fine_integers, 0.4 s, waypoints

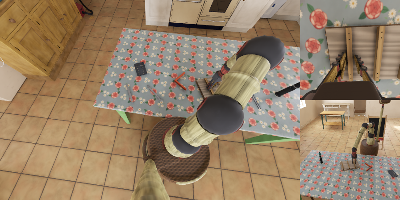R 343 -475 799, 1 0 -100, -9 -100 0, 30. Base. Camera 31 167 1653, 38 -13 -91, -31 -95 0
34280,-47499,79912,31381,-1367,113,3031,0,0,0

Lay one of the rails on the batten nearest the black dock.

34508,-46718,83886,31414,-1301,143,3032,5,8,0
